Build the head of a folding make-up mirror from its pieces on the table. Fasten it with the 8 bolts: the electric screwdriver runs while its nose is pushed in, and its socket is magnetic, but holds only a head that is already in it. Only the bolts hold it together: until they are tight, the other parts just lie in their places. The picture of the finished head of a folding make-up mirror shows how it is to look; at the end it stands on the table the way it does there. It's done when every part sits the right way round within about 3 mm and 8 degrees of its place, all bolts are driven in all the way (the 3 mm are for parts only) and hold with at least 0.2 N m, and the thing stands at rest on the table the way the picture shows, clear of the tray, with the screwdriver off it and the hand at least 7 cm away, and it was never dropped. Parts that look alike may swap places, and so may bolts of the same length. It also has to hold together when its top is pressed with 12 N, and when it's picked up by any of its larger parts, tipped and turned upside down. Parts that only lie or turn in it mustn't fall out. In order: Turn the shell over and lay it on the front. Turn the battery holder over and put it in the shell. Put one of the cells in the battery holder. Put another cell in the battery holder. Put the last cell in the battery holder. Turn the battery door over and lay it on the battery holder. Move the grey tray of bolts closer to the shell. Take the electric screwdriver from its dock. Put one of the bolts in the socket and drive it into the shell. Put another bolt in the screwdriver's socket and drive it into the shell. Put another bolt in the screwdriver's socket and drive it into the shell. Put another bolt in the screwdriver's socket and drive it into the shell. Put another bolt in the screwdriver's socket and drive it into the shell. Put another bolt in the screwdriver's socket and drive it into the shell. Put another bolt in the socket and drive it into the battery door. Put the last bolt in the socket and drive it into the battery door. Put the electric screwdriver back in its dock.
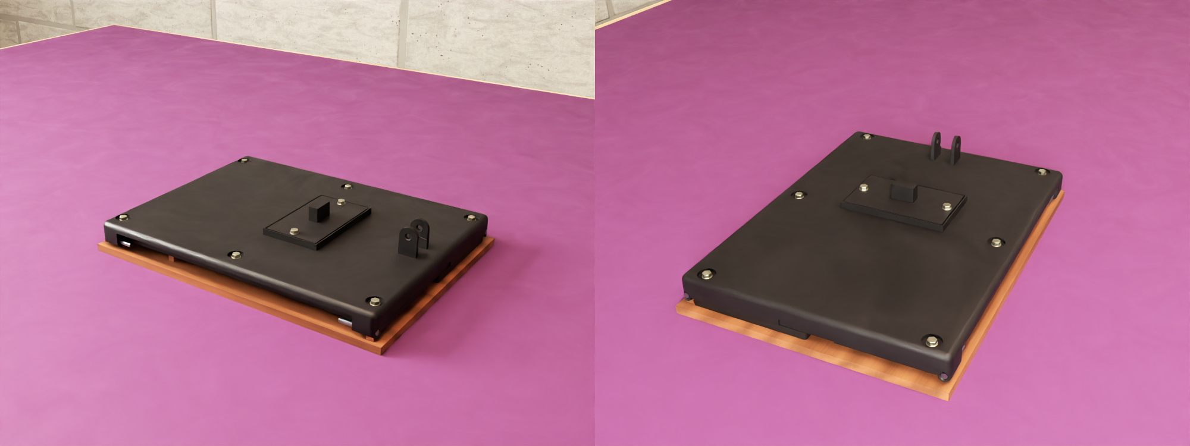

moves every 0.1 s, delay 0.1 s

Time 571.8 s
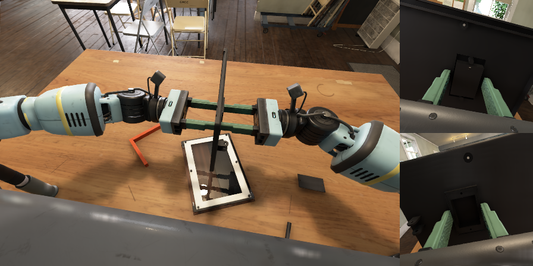C554 R518577318401500514514500599049e626575255 L516577318599500485485499401054e394558294 E509554

R501500500 L484500502
R503500499 L479500503
R505501498500500499500 L471501504
R507504498500500496500e507489498 L464501504
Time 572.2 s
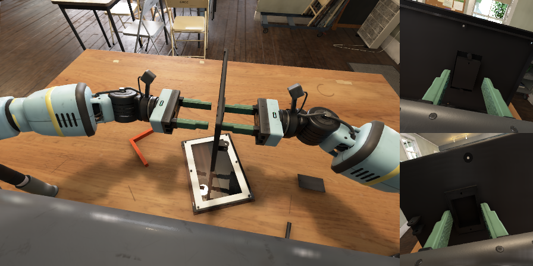C554 R519577317401501514514500599049e627575254 L508577318599500485485499401054e388557289 E509554

R506508497501500491500 L459501505501500500500
R504512495501499486500 L457500506503501500500
R501517494501499482500 L462501506508501501500
R498519495502499478500 L469501504514501502500
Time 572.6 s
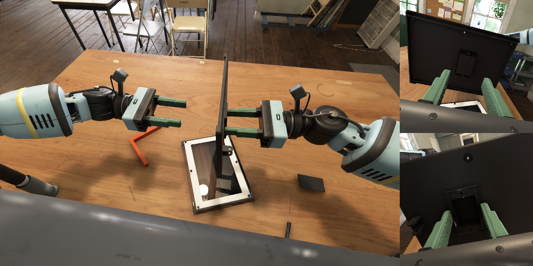C554 R521582316402517513513497599049e630564256 L490578321599501485485503401054e379553281 E509554

R497521495502498476500 L478503502520501503500
R496522494502497475500 L485504501525502504500
R497522494501497475500e486447525 L490505500529504505500e495491496
R497521494501497476500 L491505500530505505500
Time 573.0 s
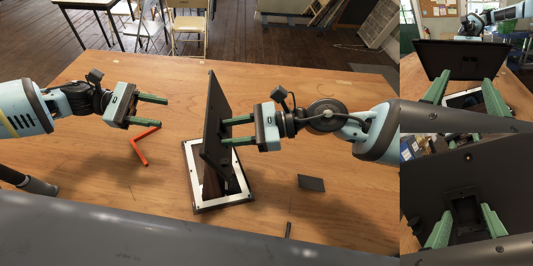C554 R519592313414550512508490599049e627543265 L481579322598511484481534408054e375550277 E509554

R497521495501497476500 L491505500530505505500
R498521495501496475500 L491505500530506505500
R499520494500496475500e459455523 L492504500530507505500
R499519494499496476500 L492505499529508505500
